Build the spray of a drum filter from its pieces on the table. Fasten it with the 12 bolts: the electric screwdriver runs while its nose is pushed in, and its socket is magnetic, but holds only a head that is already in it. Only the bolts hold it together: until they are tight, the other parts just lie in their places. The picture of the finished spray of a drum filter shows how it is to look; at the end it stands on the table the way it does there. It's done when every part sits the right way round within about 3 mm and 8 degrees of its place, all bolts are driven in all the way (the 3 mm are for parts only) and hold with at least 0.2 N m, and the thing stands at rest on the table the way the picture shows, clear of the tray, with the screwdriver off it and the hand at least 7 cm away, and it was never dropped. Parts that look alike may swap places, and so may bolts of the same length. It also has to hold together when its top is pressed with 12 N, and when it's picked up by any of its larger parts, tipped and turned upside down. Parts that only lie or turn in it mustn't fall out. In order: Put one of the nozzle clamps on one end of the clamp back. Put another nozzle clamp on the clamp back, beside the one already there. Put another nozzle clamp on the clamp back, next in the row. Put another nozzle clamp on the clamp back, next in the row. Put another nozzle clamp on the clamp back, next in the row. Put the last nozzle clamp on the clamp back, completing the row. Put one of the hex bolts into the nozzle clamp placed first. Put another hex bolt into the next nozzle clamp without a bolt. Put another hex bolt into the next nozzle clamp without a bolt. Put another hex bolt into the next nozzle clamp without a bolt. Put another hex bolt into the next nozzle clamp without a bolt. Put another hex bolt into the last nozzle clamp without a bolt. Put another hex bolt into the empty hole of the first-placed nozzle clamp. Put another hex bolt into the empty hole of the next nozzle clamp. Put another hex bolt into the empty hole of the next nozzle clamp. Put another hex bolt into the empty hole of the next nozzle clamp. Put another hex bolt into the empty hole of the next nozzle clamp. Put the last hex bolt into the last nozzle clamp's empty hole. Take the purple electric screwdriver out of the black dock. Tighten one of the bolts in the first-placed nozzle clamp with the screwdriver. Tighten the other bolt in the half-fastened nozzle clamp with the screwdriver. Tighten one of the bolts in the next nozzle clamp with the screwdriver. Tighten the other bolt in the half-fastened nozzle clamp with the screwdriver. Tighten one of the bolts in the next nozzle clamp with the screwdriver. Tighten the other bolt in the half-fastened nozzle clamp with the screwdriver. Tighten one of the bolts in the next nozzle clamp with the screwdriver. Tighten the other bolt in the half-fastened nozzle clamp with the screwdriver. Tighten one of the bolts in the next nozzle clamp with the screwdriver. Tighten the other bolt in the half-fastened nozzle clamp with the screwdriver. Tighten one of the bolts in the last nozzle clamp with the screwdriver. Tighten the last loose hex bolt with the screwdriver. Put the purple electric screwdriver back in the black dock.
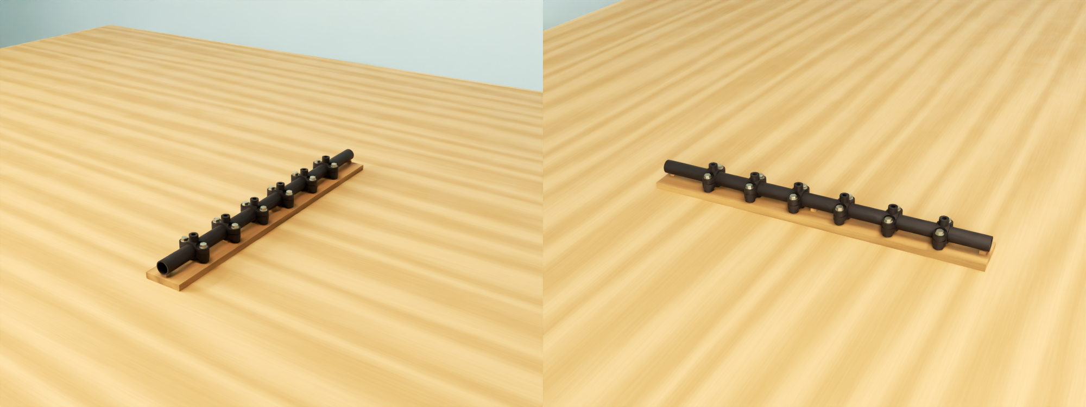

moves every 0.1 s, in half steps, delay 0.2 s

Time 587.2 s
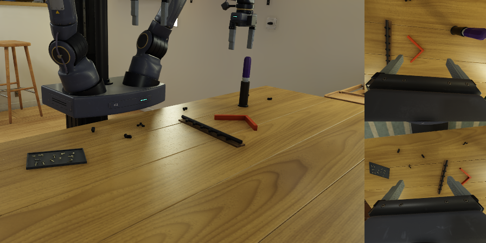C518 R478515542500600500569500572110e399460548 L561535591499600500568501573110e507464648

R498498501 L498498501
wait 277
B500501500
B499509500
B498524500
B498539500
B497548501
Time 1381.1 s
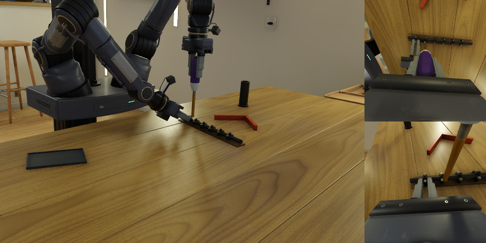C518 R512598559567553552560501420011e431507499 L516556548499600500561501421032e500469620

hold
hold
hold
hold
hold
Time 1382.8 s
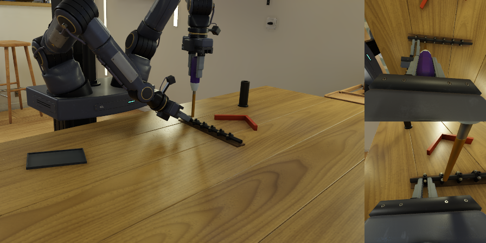C518 R512598559567553552560501420011e431507499 L516556548499600500561501421032e500469620

hold
L501498504
L503500510
L503504510
L503506508
L504504505
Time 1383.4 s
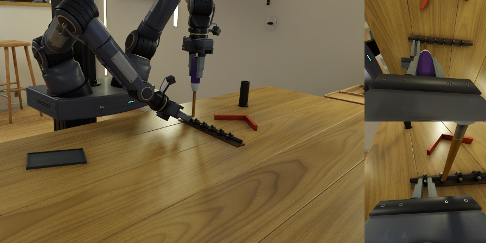C518 R512598559567553552560501420011e431507499 L516556549499600500561501421032e501469621

L500502503
hold
hold
hold
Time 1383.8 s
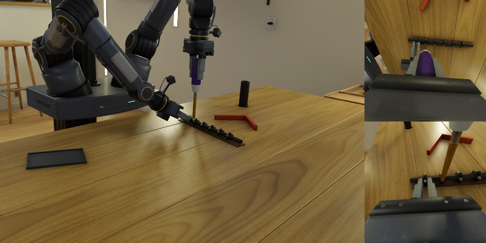C518 R512598559567553552560501420011e431507499 L517558550499600500561501421032e501469620

hold
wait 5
L498500501
L498504501
L500506503
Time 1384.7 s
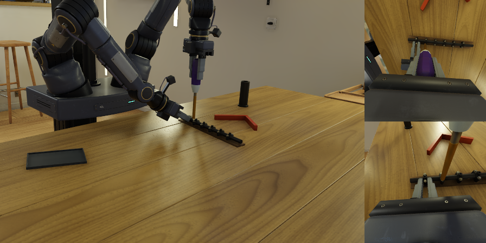C518 R512598559567553552560501420011e431507499 L517558550499600500561501421032e501469620

L498506501
L498508501
hold
hold
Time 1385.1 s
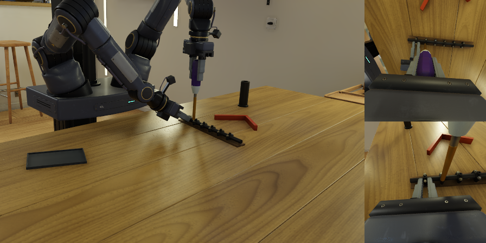C518 R512598559567553552560501420011e431507499 L517559550499600500561500421032e501469620

L500506503
hold
L500506500
hold
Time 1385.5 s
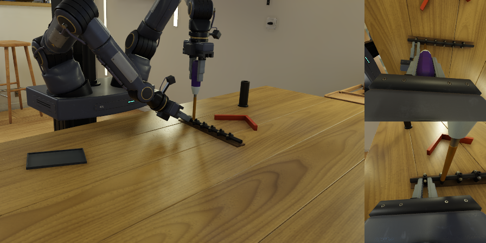C518 R512598559567553552560501420011e431507499 L517559549499600500561500421031e501469620

hold
L500506503
hold
hold
